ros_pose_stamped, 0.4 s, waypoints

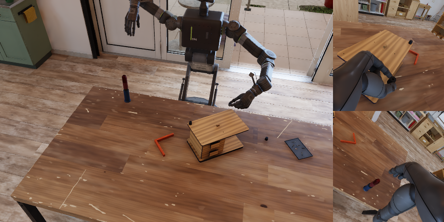R 368 -387 1246, 0 0 -100, 100 0 0, 96, tips 15 -12 123, 21 106 124, 4 106 125, -13 107 122, -28 104 102. L 611 294 968, -5 -77 -63, -100 6 0, 4, tips 15 -33 125, 15 -60 126, 7 -44 67, -10 -42 59, -21 -41 54. Base. Camera 1896 239 2065, -70 -19 -69, -26 97 -1
right_pose: {position: {x: 0.3677, y: -0.3866, z: 1.2462}, orientation: {x: -0.707, y: -0.707, z: -0.002, w: 0.000}}
right_gripper: {position: 0.0960}
right_thumb: {thumb_x: 0.0149, thumb_y: -0.0120, thumb_z: 0.1231}
right_index: {index_x: 0.0211, index_y: 0.1057, index_z: 0.1242}
right_middle: {middle_x: 0.0039, middle_y: 0.1062, middle_z: 0.1253}
right_ring: {ring_x: -0.0126, ring_y: 0.1067, ring_z: 0.1216}
right_little: {little_x: -0.0282, little_y: 0.1044, little_z: 0.1022}
left_pose: {position: {x: 0.6113, y: 0.2938, z: 0.9682}, orientation: {x: 0.618, y: -0.659, z: 0.293, w: 0.312}}
left_gripper: {position: 0.0038}
left_thumb: {thumb_x: 0.0155, thumb_y: -0.0331, thumb_z: 0.1249}
left_index: {index_x: 0.0155, index_y: -0.0599, index_z: 0.1259}
left_middle: {middle_x: 0.0066, middle_y: -0.0440, middle_z: 0.0666}
left_ring: {ring_x: -0.0097, ring_y: -0.0419, ring_z: 0.0592}
left_little: {little_x: -0.0211, little_y: -0.0406, little_z: 0.0538}
base: {forward: 0.0000, left: 0.0000, turn_left: 0.000}

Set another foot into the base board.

right_pose: {position: {x: 0.3684, y: -0.3867, z: 1.2459}, orientation: {x: -0.707, y: -0.707, z: -0.002, w: 0.001}}
right_thumb: {thumb_x: 0.0149, thumb_y: -0.0119, thumb_z: 0.1231}
left_pose: {position: {x: 0.6349, y: 0.3073, z: 0.9531}, orientation: {x: 0.627, y: -0.630, z: 0.324, w: 0.324}}
left_gripper: {position: 0.0000}
left_thumb: {thumb_x: 0.0163, thumb_y: -0.0401, thumb_z: 0.1228}
left_index: {index_x: 0.0164, index_y: -0.0524, index_z: 0.1238}
left_middle: {middle_x: 0.0066, middle_y: -0.0439, middle_z: 0.0664}
left_ring: {ring_x: -0.0098, ring_y: -0.0413, ring_z: 0.0595}
left_little: {little_x: -0.0207, little_y: -0.0402, little_z: 0.0541}
base: {forward: 0.0001, left: 0.0000, turn_left: 0.000}
